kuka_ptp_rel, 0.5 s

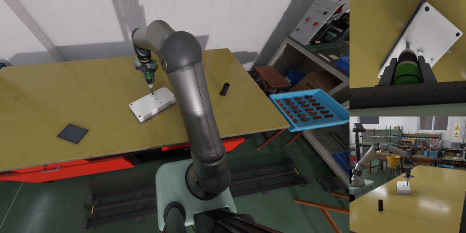R joints -20 33 -1 77 1 70 41, 596 197 180, 0 0 -100, -38 -92 0, 37. Torso joints 404. Base. Camera 2 139 643, 55 -9 -83, -16 -99 0

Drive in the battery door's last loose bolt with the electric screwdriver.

PTP_REL {A1 0.46, A2 -0.51, A3 0.53, A4 -0.96, A5 0.02, A6 1.25, A7 -1.90}
GRIP(0.9)
